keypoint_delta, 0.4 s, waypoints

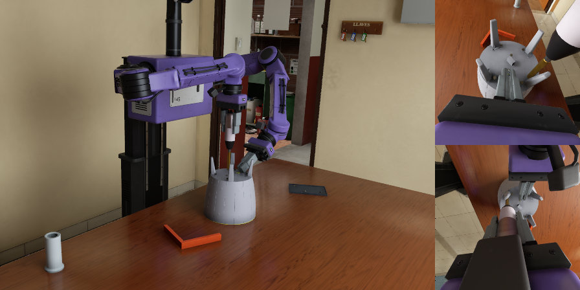R 57 331 1464, 0 100 -1, 80 -1 -60, 35. L 104 459 1439, -61 57 -55, -67 0 74, 2. Base. Camera 619, 1 26 97, 100 -4 0

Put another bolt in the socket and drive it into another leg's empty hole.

R501497499508500495492501508 L500503500497500504503500497
